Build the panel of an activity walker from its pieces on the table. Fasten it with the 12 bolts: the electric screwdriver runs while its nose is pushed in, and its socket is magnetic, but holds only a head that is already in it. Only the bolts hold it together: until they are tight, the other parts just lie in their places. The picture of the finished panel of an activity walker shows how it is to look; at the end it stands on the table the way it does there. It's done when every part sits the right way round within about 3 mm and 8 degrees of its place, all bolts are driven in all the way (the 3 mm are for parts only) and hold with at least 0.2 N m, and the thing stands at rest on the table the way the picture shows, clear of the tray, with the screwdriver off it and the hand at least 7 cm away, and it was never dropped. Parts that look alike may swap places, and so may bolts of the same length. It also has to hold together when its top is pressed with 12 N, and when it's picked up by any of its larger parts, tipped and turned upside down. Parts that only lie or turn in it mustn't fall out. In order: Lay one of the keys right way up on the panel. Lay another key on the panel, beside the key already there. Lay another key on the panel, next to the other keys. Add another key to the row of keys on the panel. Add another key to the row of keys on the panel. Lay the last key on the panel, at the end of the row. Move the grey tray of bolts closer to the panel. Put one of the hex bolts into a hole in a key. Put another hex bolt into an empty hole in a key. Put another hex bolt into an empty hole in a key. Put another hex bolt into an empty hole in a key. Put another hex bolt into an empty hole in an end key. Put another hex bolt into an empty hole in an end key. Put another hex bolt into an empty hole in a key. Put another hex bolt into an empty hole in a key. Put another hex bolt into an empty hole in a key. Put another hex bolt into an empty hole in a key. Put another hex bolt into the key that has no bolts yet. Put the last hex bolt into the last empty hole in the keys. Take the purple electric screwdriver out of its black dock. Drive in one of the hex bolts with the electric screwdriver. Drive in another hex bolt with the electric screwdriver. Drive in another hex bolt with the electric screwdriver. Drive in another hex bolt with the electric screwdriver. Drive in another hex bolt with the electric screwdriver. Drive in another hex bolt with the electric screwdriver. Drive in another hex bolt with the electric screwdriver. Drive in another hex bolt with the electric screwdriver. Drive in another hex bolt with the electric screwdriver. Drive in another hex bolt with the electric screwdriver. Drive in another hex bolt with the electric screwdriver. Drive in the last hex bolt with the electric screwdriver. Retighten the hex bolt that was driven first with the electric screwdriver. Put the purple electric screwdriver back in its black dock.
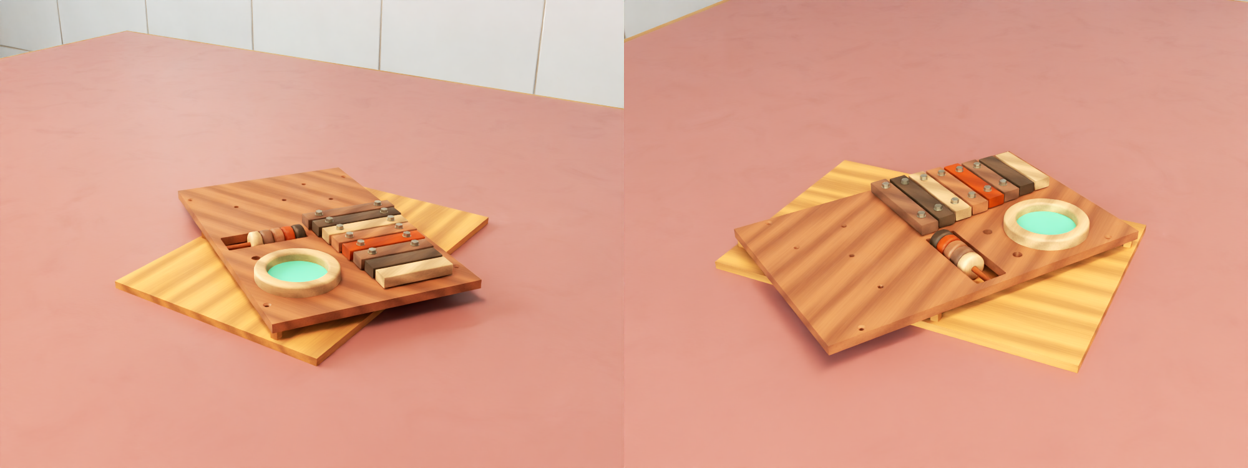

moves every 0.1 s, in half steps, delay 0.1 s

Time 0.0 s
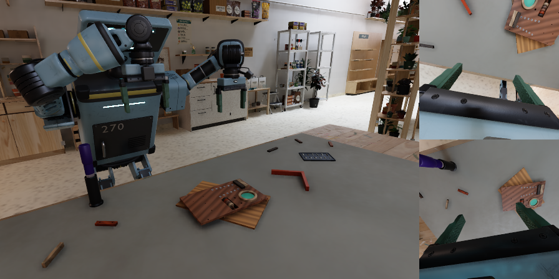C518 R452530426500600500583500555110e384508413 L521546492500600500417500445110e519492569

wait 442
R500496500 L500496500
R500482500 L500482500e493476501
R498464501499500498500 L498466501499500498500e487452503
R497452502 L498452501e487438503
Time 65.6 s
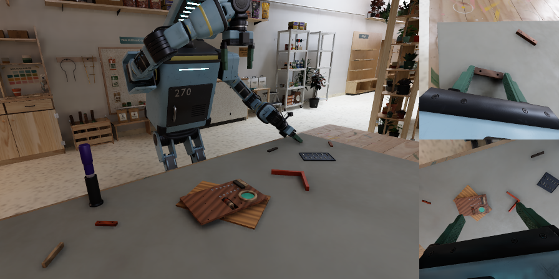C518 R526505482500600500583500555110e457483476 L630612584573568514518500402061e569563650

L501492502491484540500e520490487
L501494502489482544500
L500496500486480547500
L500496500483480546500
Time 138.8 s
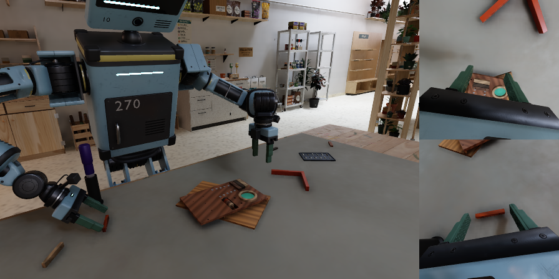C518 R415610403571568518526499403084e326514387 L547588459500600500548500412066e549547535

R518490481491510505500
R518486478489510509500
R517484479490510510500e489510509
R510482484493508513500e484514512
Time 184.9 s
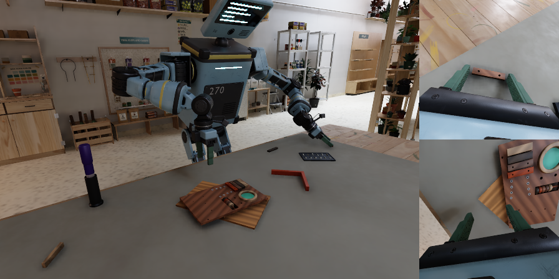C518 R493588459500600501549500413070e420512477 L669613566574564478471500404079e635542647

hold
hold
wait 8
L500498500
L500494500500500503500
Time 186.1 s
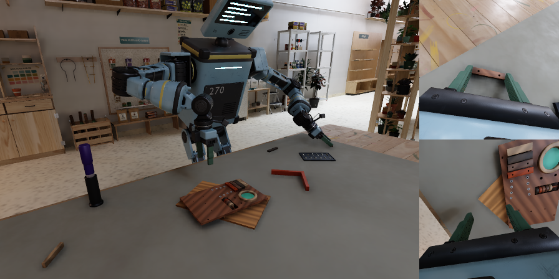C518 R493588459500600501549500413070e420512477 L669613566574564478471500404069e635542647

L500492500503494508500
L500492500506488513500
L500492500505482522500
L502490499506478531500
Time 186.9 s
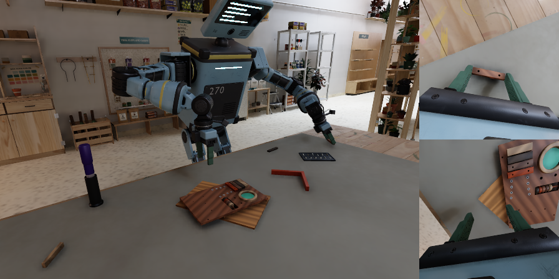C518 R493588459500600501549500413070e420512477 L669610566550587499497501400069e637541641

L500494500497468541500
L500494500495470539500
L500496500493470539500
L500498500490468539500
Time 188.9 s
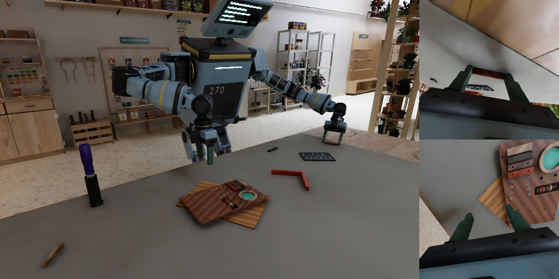C518 R493588459500600501549500413070e420512477 L670614567461576449580500439069e633548640

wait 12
L500500500500500500519
hold
hold
hold
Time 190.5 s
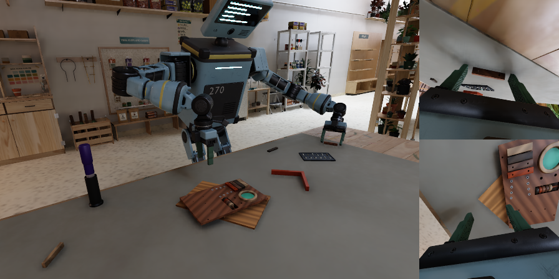C518 R493588459500600501549500413070e420512477 L670614567461577449579500439088e633548641

hold
L500498500
L500494500
L502490499503500498500
L500486497506500495500
L499484498511500491500
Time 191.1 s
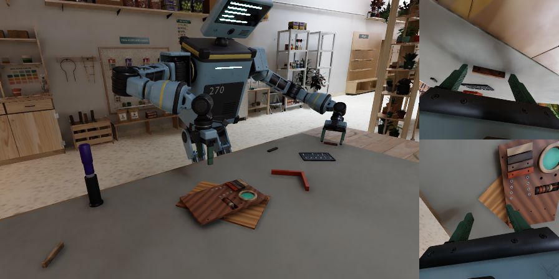C518 R493588459500600501549500413070e420512477 L670612567462578450579500439088e634547642

L499484498517500486500
L500488500525500480500
L499492498533500477500
L499496498537500473500
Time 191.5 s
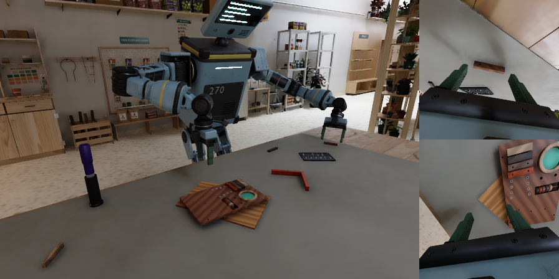C518 R493588459500600501549500413070e420512477 L670609567472589463580500439088e636542643

L499500498538500470500
L497500500539500469500
L498500497539500469500
L498500497539500469500
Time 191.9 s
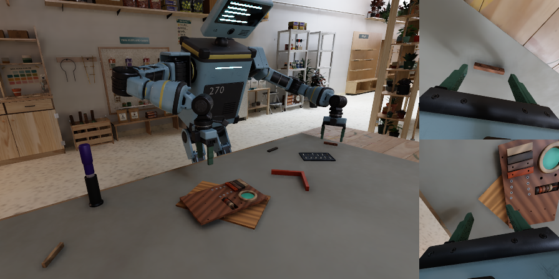C518 R493588459500600501549500413070e420512477 L669609566493599492580500440088e638541637

L499500498540500471500
L499500498542500469500
L499502498541500468500
L498502497538500470500e496514440
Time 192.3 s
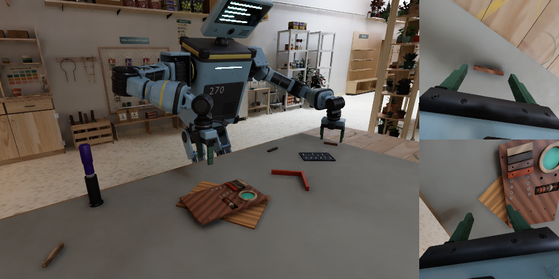C518 R493588459500600501549500413070e420512477 L669609566516596522580500440088e638545625

L499502498535500473500
L500502497530500476500
L499502498525500483500
L499500498517500489500
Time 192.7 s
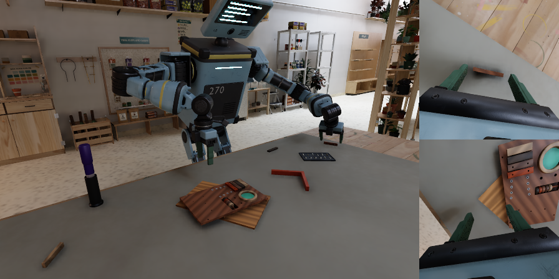C518 R493588459500600501549500413070e420512477 L669610565534583544580500440088e636548614

L500502500508500494500
L500502500
L498502501502500499500
hold
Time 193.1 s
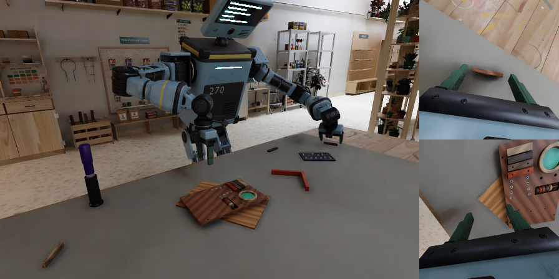C518 R493588459500600501549500413070e420512477 L669610565537579549580500440088e635549612

hold
hold
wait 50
L500500500500500500491
L500502500
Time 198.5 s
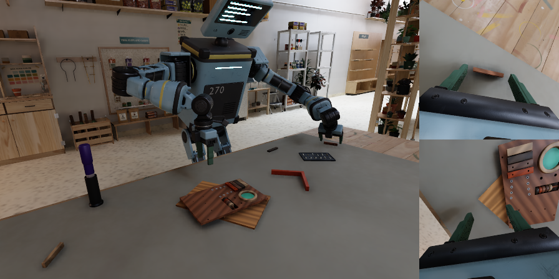C518 R493588459500600501549500413070e420512477 L668610565537578550580500440088e635549612

L500506500500502500500
L500510500
L500514500500502500500
L500514500
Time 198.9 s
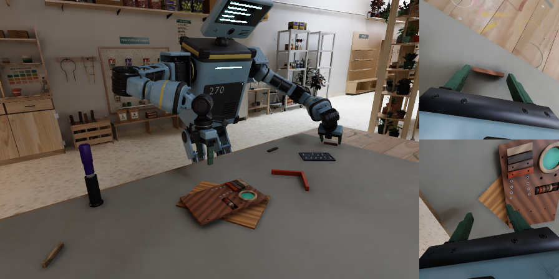C518 R493588459500600501549500413070e420512477 L669611565538579549579500439079e635550612

L500512500
L500510500
L498506501
hold
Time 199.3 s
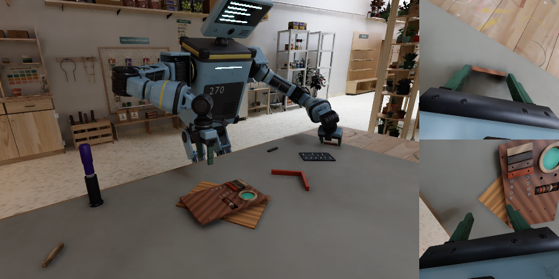C518 R493588459500600501549500413070e420512477 L669614566538578549579500439079e634550612

hold
L500500500500500500479
hold
hold
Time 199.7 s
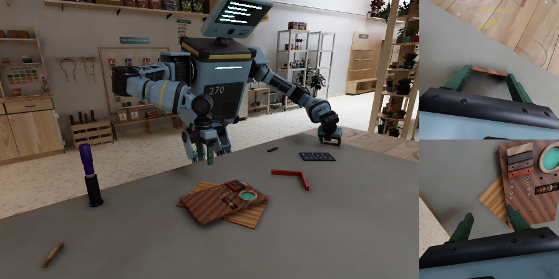C518 R493588459500600501549500413070e420512477 L668614566538578549579500439070e634550612

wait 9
L500498500
L500496500
L500486500
L501476502
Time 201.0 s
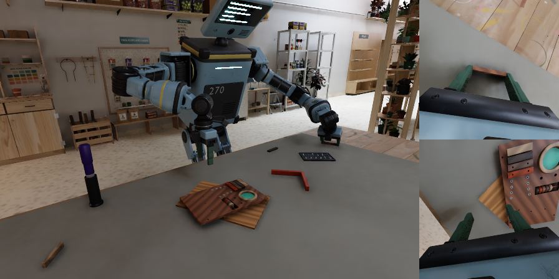C518 R493588459500600501549500413070e420512477 L668613566538578549579500439069e635550612

L501462502
L500450500
L499446498
L499450498e514478504
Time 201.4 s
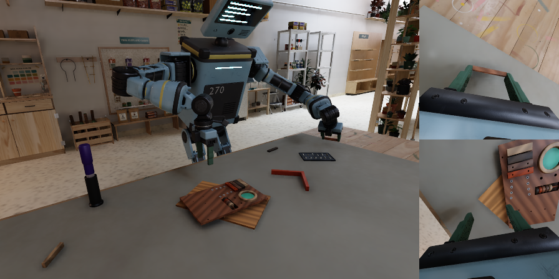C518 R493588459500600501549500413070e420512477 L668604566538579549579500439069e637547614

L500460500
L502472499
L502486499
L501494502
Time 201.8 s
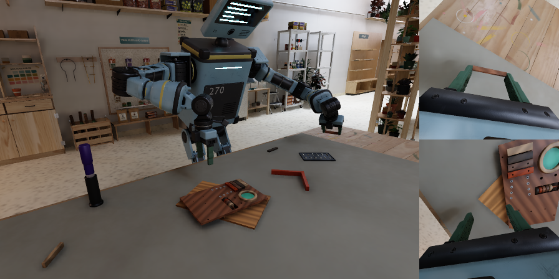C518 R493588459500600501549500413070e420512477 L668596565538579549579500439069e638544614

hold
hold
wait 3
B500497500
B500493500
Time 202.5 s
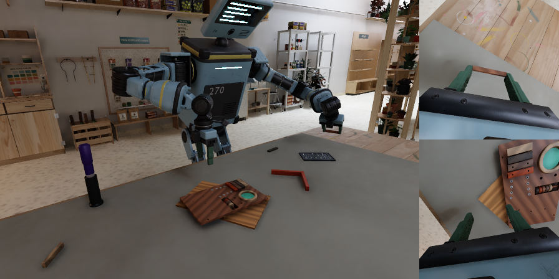C518 R493588459500600501549500413070e420512477 L668596566538579549579500439069e638544614

B500488500
B500482500
B500478500
B500474500
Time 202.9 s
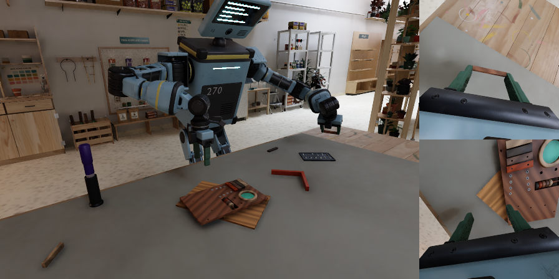C518 R489588457500600501549500413070e416512474 L664596563538579549579500439069e634544612

B500471500
L499500498 B500468500
B500466500
B500464500
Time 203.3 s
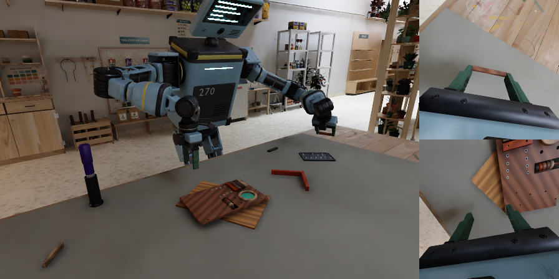C518 R478588450500600501549500413070e406512467 L654596556538579549579500439069e624544605

B500464500
B500464500
B501465500
B501467500
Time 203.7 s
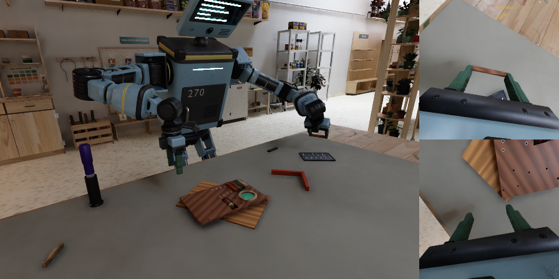C518 R465588441500600501549500413070e392512459 L640596547538578549579500439069e610544596

B500469500
B500472500
B500476500
B500480500
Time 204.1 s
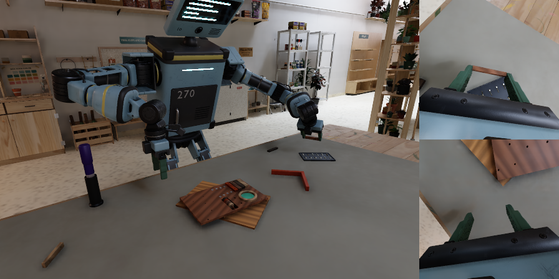C518 R452588432500600501549500413070e379512450 L627596539538578549579500439069e597544587

B500484500
B500489500
B500494500
hold
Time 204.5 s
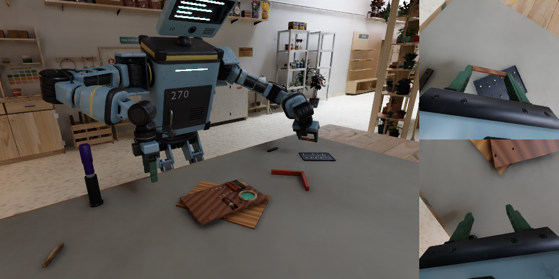C518 R446588429500600501549500413070e374512447 L622596535538578549579500439069e592544584

hold
hold
hold
hold
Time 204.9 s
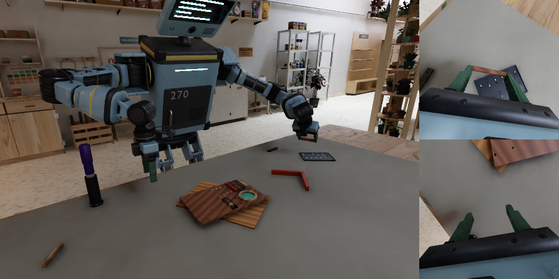C518 R447588429500600501549500413070e374512447 L623596535538579549579500439069e593544584

hold
hold
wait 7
L500498500
L500496500
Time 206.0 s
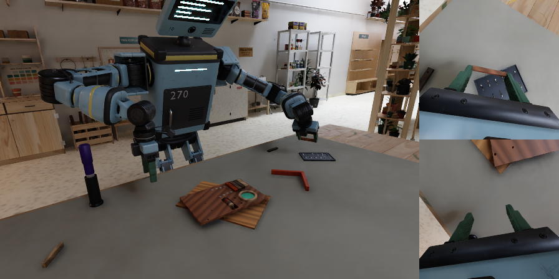C518 R447588429500600501549500413070e374512447 L622596535538579549579500439069e592544584

L500492500
L500486500
L493480495498500501500e508482501
L484478487495502504500
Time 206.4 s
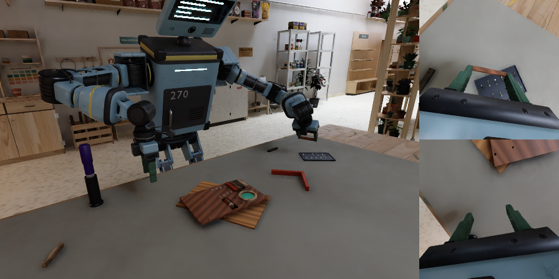C518 R447588429500600501549500413070e374512447 L622594535538579549579500439069e593542584

L471480477491504507500e508482497
L457486465486504511500e508480491
L446492454482504516500e504486486
L434502445479506519500
